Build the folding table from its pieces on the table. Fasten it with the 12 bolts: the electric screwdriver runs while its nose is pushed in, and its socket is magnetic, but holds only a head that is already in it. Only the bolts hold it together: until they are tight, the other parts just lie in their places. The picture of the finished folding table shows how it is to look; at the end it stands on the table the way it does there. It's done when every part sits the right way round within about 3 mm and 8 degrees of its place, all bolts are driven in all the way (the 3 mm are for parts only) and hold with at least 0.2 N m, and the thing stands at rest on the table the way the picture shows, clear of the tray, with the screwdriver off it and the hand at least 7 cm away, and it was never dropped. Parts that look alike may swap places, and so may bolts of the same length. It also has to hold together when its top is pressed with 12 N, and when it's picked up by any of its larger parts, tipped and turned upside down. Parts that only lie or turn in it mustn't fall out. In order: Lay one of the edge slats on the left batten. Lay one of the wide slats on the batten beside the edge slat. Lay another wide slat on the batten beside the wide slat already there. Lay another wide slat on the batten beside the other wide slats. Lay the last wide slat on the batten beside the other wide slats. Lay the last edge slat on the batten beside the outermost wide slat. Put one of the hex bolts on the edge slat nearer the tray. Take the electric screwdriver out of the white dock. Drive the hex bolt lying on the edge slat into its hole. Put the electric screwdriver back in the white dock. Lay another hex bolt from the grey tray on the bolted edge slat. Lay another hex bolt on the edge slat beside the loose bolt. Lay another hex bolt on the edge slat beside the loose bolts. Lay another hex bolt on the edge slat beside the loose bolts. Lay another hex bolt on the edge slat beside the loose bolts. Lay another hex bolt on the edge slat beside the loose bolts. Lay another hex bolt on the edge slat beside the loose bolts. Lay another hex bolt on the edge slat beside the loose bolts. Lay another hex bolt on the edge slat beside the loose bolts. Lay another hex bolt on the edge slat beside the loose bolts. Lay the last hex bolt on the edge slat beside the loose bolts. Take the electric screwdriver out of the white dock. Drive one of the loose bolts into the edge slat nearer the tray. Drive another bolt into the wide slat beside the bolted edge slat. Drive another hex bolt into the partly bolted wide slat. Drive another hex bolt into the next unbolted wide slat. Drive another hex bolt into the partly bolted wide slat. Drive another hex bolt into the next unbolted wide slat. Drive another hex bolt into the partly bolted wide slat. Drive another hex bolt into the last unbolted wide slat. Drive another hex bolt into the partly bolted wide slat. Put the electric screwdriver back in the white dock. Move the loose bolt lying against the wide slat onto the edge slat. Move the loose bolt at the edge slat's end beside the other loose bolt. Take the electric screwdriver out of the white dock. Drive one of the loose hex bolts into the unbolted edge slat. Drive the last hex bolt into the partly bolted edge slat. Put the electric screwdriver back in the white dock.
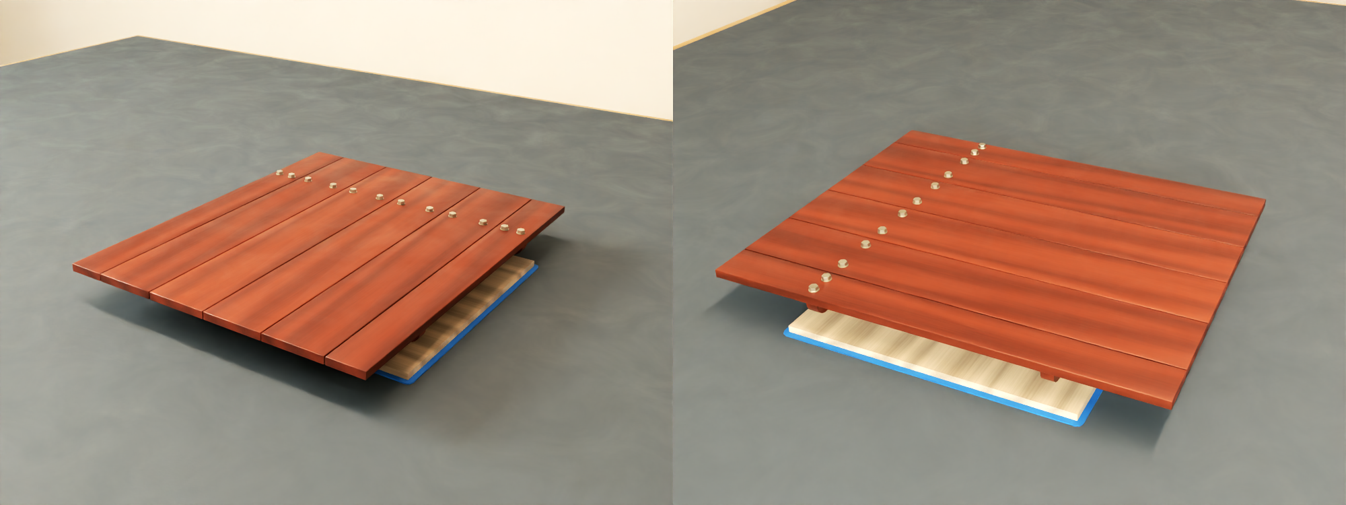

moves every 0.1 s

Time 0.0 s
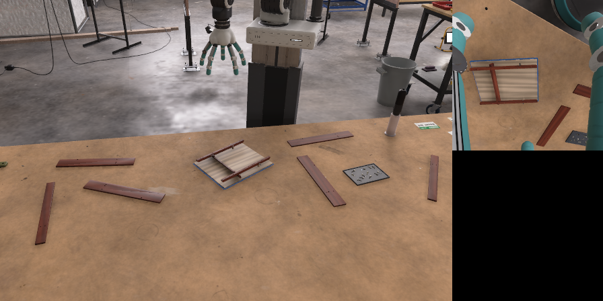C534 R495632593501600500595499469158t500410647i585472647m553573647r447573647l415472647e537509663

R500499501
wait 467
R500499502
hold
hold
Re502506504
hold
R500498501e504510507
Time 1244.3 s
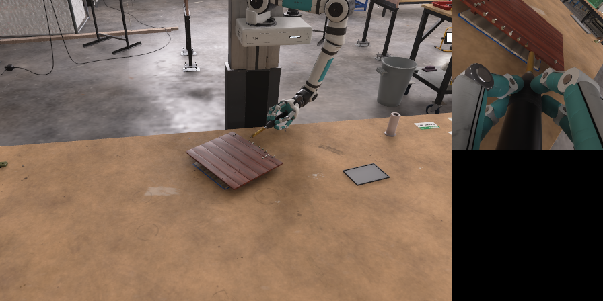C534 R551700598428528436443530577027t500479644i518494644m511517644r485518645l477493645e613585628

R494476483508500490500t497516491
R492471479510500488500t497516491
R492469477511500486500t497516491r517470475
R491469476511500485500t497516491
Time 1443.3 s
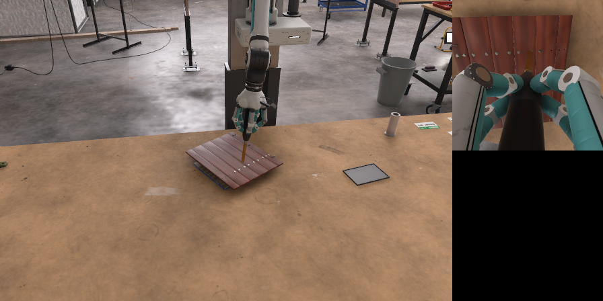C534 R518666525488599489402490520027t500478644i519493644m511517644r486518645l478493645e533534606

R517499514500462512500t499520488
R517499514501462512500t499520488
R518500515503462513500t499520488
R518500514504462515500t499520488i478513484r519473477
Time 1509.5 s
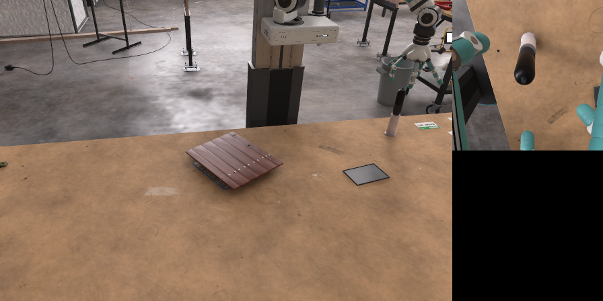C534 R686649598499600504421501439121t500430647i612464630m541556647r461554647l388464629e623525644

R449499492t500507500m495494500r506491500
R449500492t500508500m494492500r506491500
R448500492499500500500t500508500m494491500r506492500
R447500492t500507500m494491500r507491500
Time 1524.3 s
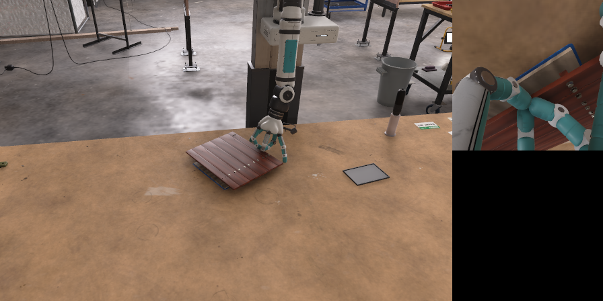C534 R535710554469591474429459442001t500492631i599468639m507506631r493506631l401467639e559556600

R496500498m497501500r503501500
hold
Rm497502501
hold
hold
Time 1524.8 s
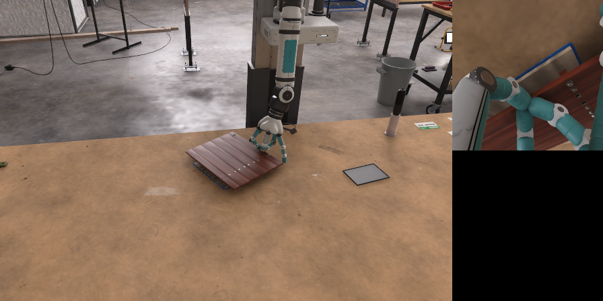C534 R535710554469591474429460442001t500492631i599468639m507505630r493505630l401467639e559556600

hold
Ri499500501l501501501
Ri497501502m497503501r504502501l502501502
Rt500501499i499500501m498501500r502501500l501500501
R496501498t500501500i501500499m499500500r500500499l499499499
Rt500499500m500501500r500501500
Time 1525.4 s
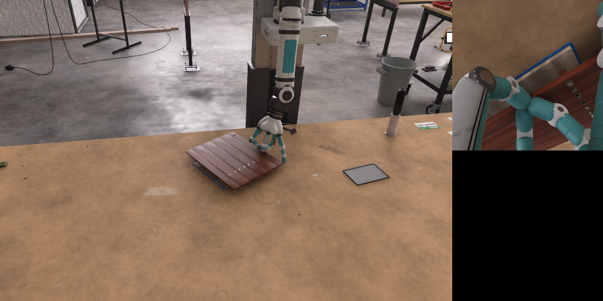C534 R535710554469591474429460442001t500491631i599468640m507504630r493505630l401467640e559556600

R496501498r499502500l499500499
Rm501502501r500502501
R497500499t500500501r499502501
Rt500496500m503506502r497506502
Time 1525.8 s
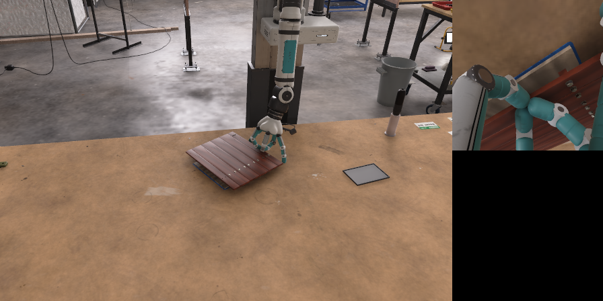C534 R535711554469591474429460442003t500489631i599468639m507504629r492505629l401468639e559556600

R498500500t500493501i506498496m505510503r496510503l494498496
R499498500t500492502i509497493m505512504r496512504l490497493
R500495501t500494502i510497493m503510504r498507503l490497492
R499491502t500499501i508497494m501504502r500502501l493498494
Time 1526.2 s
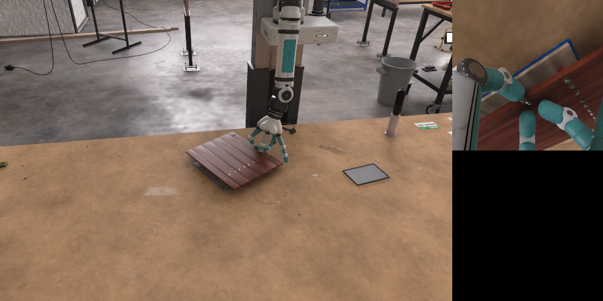C534 R534709553469591474429459442023t500481633i609465632m512517633r488516633l391465633e559555600

R497489502m499499500r501499500l496499496
R496487501l497499497
R495487502t500501500r501499500
R495489502i500500499
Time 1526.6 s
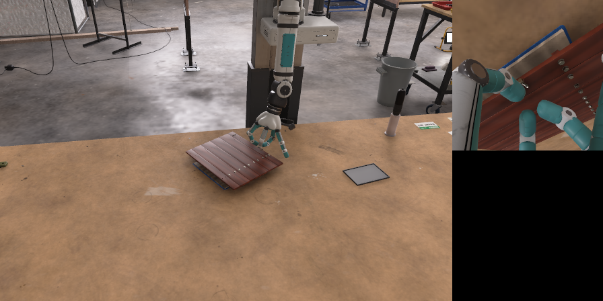C534 R533704554469591474429459442020t500482633i612463630m511515633r489515632l388464629e558551602

hold
Ri501500499
hold
hold
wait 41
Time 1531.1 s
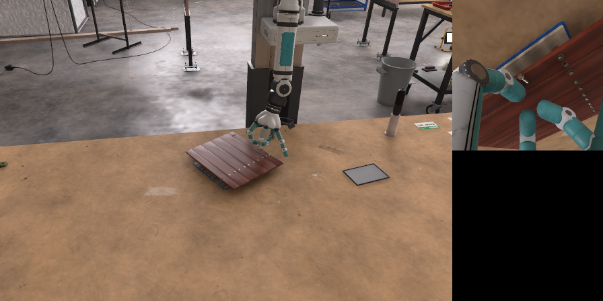C534 R532704554469591474429459442019t500482633i613463629m511515632r490514633l388463629e558550602

R500497501500500499500t500502500m499498500r501499500
R501490502501500498500t500502499i499500501m499498499r501498499l501500501
R502486503502500498500t500505497i495502504m497496497r503496497l502501502
R504491505504500496500t500500501i501500500m500499500r500499500l499500500
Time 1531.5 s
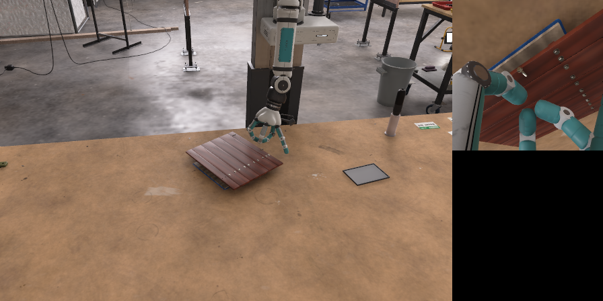C534 R533700554471593476428462442013t500486631i610464631m509512631r491512631l389464630e557547604

R505497506505500495500t500499501
R505499506505500494500m501501502
R505499506505500494500m500501501
R504499506505500494500
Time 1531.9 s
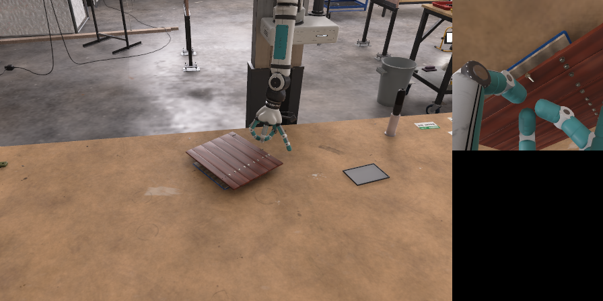C534 R536700557479596483425473439015t500484632i613464629m509513633r490512632l387463629e556545605

R505499506504500494500
R504499505504500494500
R504499506505500494500
R503500508505501494500
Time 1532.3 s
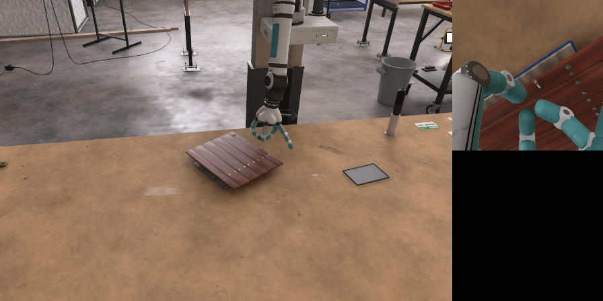C534 R538700559487599489423483438015t500484632i613464629m509513633r490512632l387463629e555545605

R498500513506501492500
R492499518507502491500
R484499521506503491500
R474499526504504493500
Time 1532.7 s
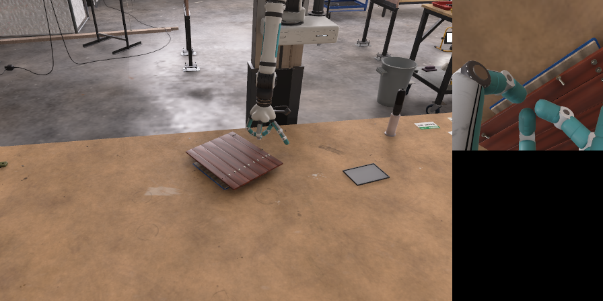C534 R533700566498600498420498440015t500484632i613464629m509513633r490512632l387463629e548544607

R464498530503505495500
R458498531502505498500
R457499529501505499500
R460499526501505500500
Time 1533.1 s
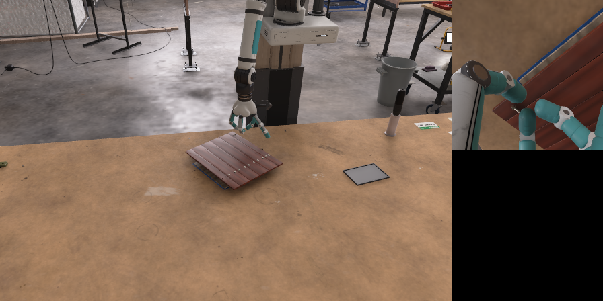C534 R516699579502600500416502446015t500484632i613464629m509513633r490512632l387463629e535543613

R467500522501505500500
R477505515
R487507509500502500500
hold
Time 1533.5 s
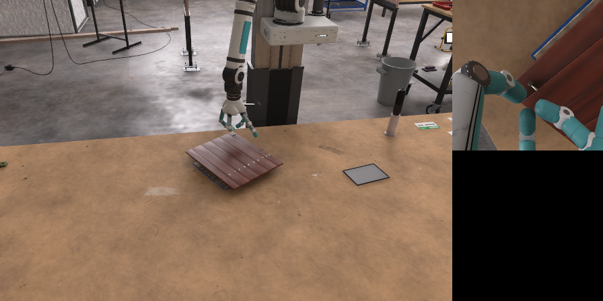C534 R507702584503600501413503450015t500484632i613464629m509513633r490512632l387463629e528545617

R500500502
hold
hold
hold
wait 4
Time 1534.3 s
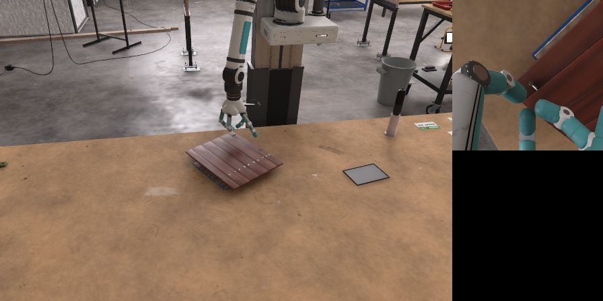C534 R507702584502600501413502450015t500484632i613464629m509513633r490512632l387463629e527545617

R501503500500498500500
R502510499500496500500
R503514498500496500500
R503513499500497501500
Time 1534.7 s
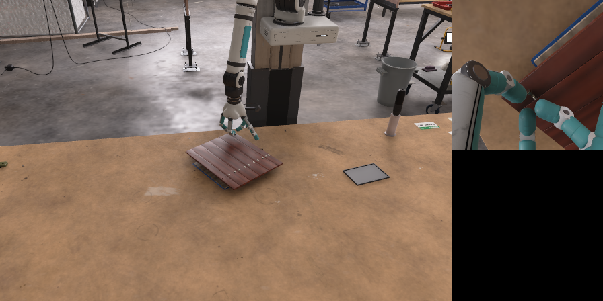C534 R508706583502600501416502446015t500484632i613464629m509513633r490512632l387463629e527548615

R502511500
R501509501
R500506501
hold
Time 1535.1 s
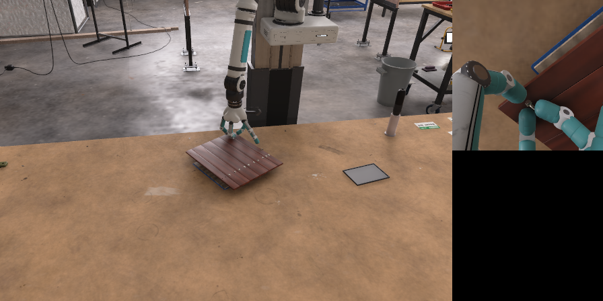C534 R508710583502600501416502446015t500484632i613464629m509512632r490512632l387463629e527552613

hold
Rr500501501
hold
Rt500501500m500500501r501500501
Rm499500500r501500500
Rt500503499i498501502m499498499r502498499l502500501
Rt500505497i494502505m497496497r503497497l505501504
Rt500505497m497496497r503496497l506502505
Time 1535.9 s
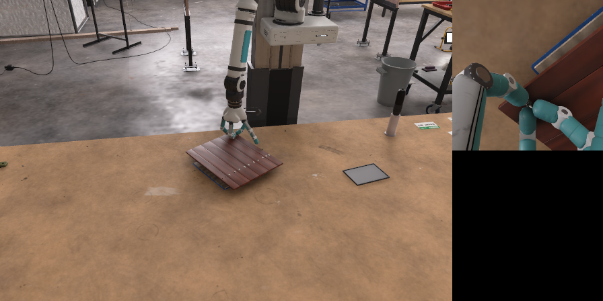C534 R508710583502600501416502446008t500488631i609465632m508510631r493510631l390464632e527552613

R500500500i494502505l506502505
Rt500498502i504498496m501502502r499502502l496499497
Rt500501503
Rt500502503m501503502
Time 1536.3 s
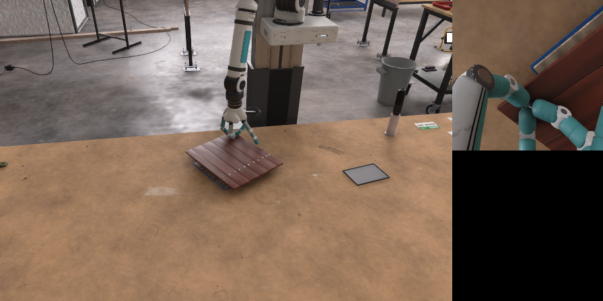C534 R508710583502600501416502446008t500490632i611464630m508510631r492510631l388463630e527552613

R500500501t500504501
Rt500504500
Rt500500499m500500501r500500501
Rt500501498i499500501m498498499r501498499l502501501
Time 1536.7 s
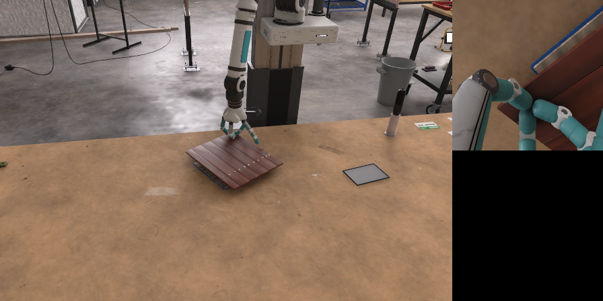C534 R508710583502600501416502446006t500493631i612463629m508510632r492510632l387463629e527552613

Rt500503497i497501503m497497498r503497498l505502504
Ri495502505l506502505
R501500502t500501500i494502505m499499500r501499500l506502505
Ri494502505l506502505
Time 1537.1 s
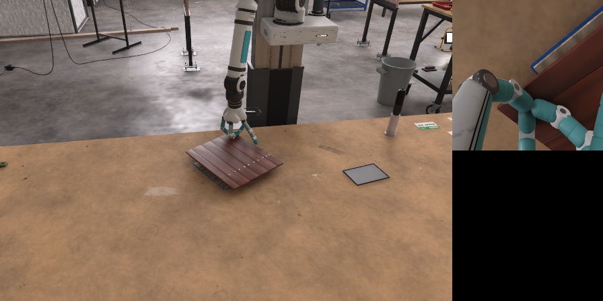C534 R508710583502600501416502446003t500494630i607465634m507509631r493509631l394466635e527552613

Ri494502505r501500500l506502505
Ri495502504l506502504
R501497501i495502504l503501502
R501493501
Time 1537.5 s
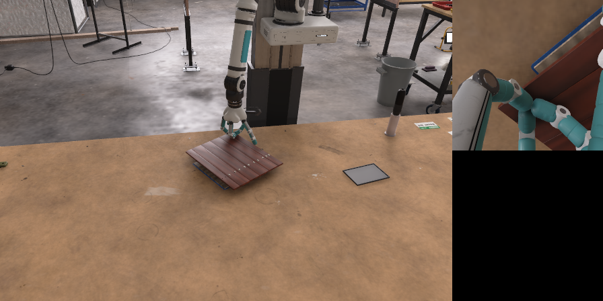C534 R508709583502600501416502446003t500494631i601467639m507509631r493509631l400468639e527552613

R500488501t500501499m498499499r502499499
R500485501
R500483501
R501483501
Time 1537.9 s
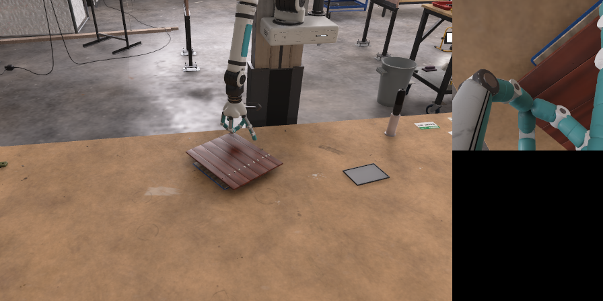C534 R508703583502600501416502446002t500495630i600468640m507509631r493509631l400468639e528547615

R500489501
hold
R500499501
hold
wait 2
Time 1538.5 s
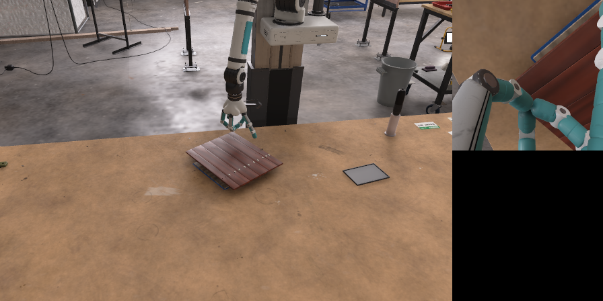C534 R508701583502600501416502446002t500495630i600468640m507509631r493509631l400468639e529545616

R502498499t500501500r502500499
R505496496500499500500m498500499
R512495490499498501500
R521496481498497503500
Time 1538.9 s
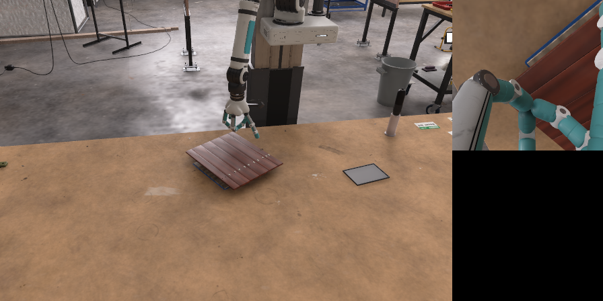C534 R511700580501600500417501444003t500495631i600468640m507509631r493509631l400468639e531544615

R529499474497497504500m498499499
R533500469496496504500
R535500468496496505500
R535500466495496506500
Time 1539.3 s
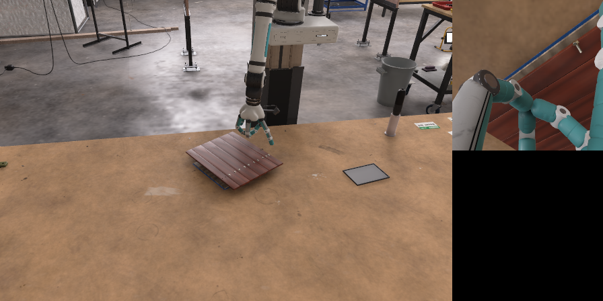C534 R525701566494600495421492440003t500495631i600468640m507509631r493509631l400468639e542545609

R530502471494497507500r503499499
R517503484495498506500m497499499
R507503495496499505500
R503503499496500504500t500501499
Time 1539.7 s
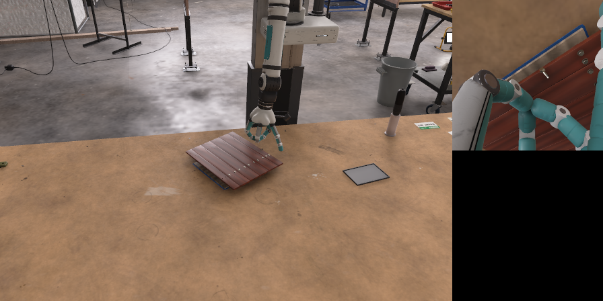C534 R532702560485598488423481438002t500495631i600468640m507509632r493509632l400468639e551546605

R503504499496500504500
R503504498496500505500
R504504498496499505500
R502504500496499505500m497499498
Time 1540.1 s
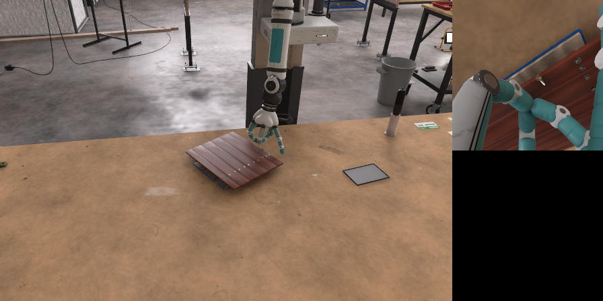C534 R533704559479596483426473439002t500495631i600468640m507509632r493509632l400468639e554548604

R501504502496500504500t500501500
R500504502496501505500
R500504501496500505500
R500505500495500505500
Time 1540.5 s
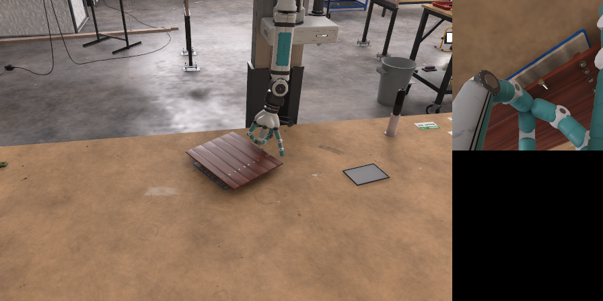C534 R533706559473594478428465441002t500495631i600468640m507509632r493509632l400468639e556550603

R500504500495500505500
R501503500
R501501500498500502500
hold
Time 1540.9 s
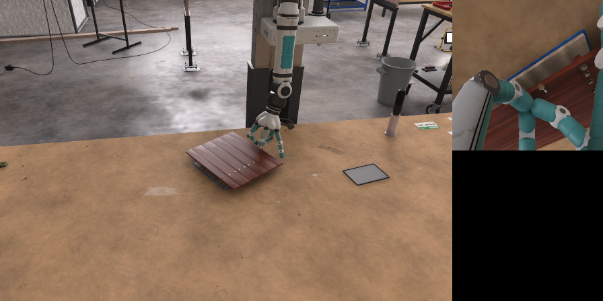C534 R533708559468591474429459442002t500495631i600468640m507509632r493509632l400468639e557552601

R499499501500500500500
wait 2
R500499501
Rr503499498
Rm496499498
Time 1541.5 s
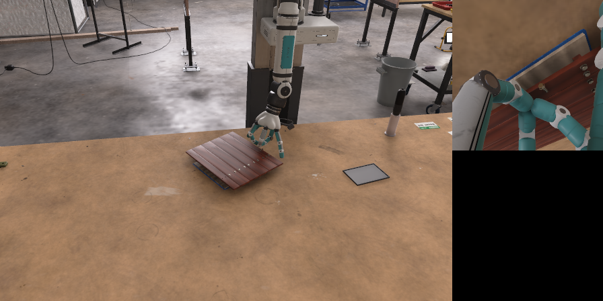C534 R533707559469592475429460442002t500495631i600468640m507509632r493509632l400468639e557552601

R500500501
R500502501
R500505501
R500506501
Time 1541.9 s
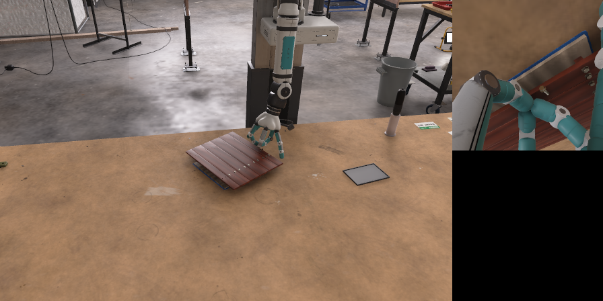C534 R533709559469592475429460442002t500495631i600468640m507509632r493509632l400468639e557553601

R500506502
R499504501
R497502499
R496501498r504499499
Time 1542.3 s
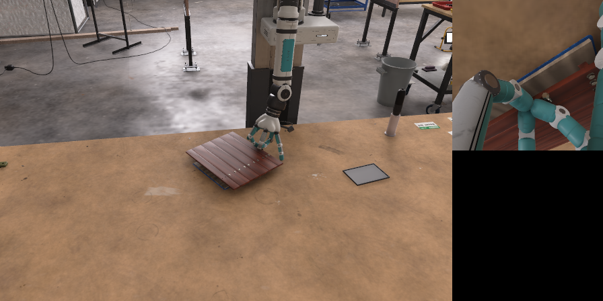C534 R533711559469592475429460442002t500495631i600468640m507508631r493508631l400468639e557555600

R496501497r504500499
Rl501500500
Rt500502498i499500500l502501501
Rt500503498i498501501m496500499r505501499l504501502
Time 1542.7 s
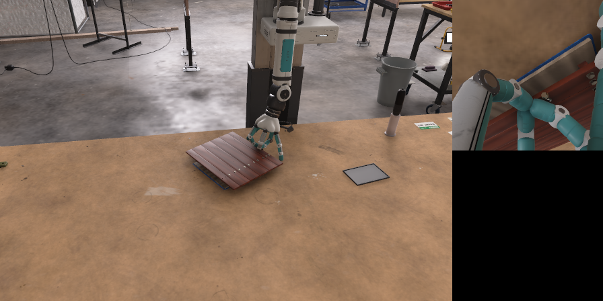C534 R533711558469592475429460442001t500494631i599468640m506507630r493507630l401468640e557555600

Ri496501502l505501503
Ri495502503l505502503
Ri494502503r505501500l505502503
Rt500501500m497501501r504502501
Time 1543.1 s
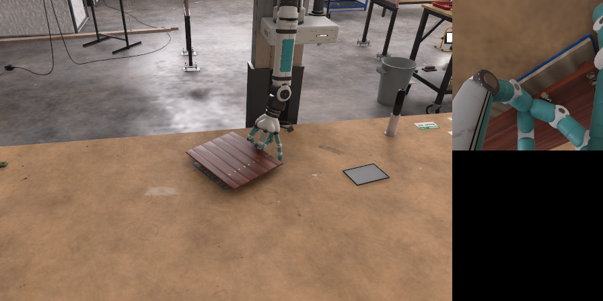C534 R533711558469592475429460442001t500495631i594470643m506507630r493507630l407470643e557555600

Ri499500501m498501500r502501500l501500501
Rt500501500i502499499m499500500r501500500l499499499
R496500498t500500499i503499499m500501500r500501500l498499499
Rr500501500
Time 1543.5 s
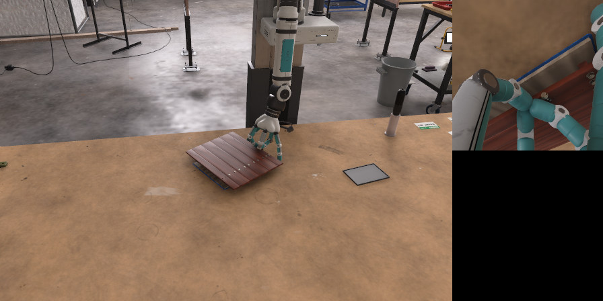C534 R532711558469592475429460442001t500494631i594469643m507507630r493506630l407470643e557555600

R496500498m500501500
Rt500500501
R498500499t500497500m502504501r498504501
Rt500491501i504499497m505509502r495509502l496499497
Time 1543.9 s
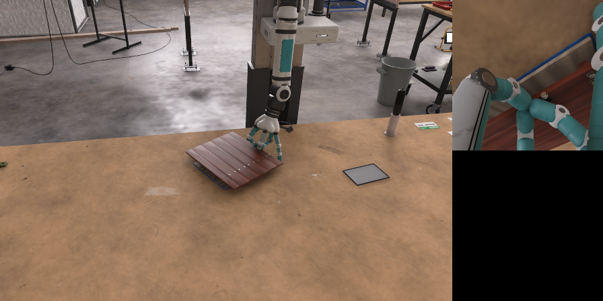C534 R532711558469592475429460442002t500492631i595469642m507507629r492507629l406469643e557555600

R498499500t500488501i509497493m506511503r494511503l489497493
R499496501t500491502i511496492m505510504r495510504l487496491
R499492501t500497501i511496492m502504502l488496491
R498488501t500501501i508497494m499499501r501500501l492497493
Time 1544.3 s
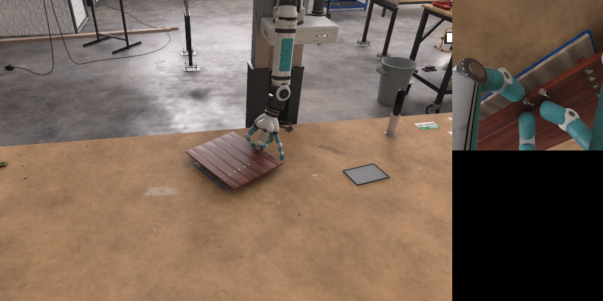C534 R532709558469591475429460442026t500481632i607465634m513518632r487518632l393465634e556554601

R496487501i506498495m498497500r502497500l494498495
R495487502m498497500r503496500
R495489502
R497493502
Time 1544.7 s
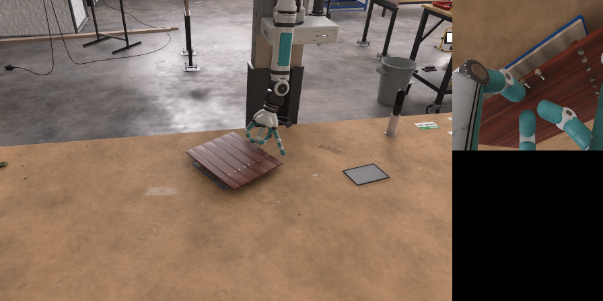C534 R530704558469591475429460442020t500483633i612463630m511515633r489515633l387463629e555549603

hold
hold
hold
R499500501
hold
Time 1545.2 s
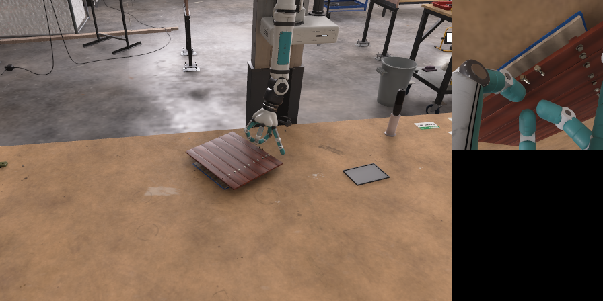C534 R530704558469592475429460442019t500483633i612463630m510514633r490514633l387463629e555549603

hold
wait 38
R500497501
R501490501
R501482501
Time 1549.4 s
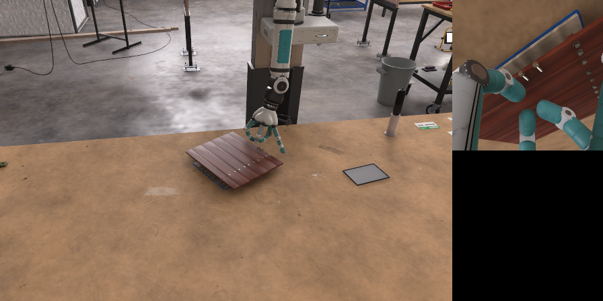C534 R530701558469592475429460442019t500483633i612463630m510514633r490514633l387463629e555548604

R501474501
R500470500
R500473501
R499481501
